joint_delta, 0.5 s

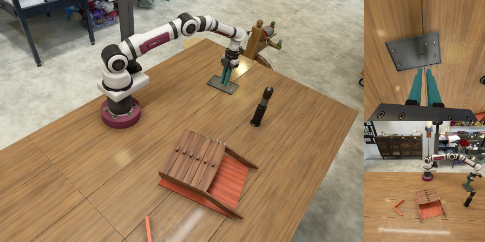R joints -68 67 47 -31 87 143, 218 481 51, 4 -15 -99, 99 -13 6, 10. Camera 682 -484 829, -41 56 -72, 75 65 8

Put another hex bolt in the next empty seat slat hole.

R507466572604363650500
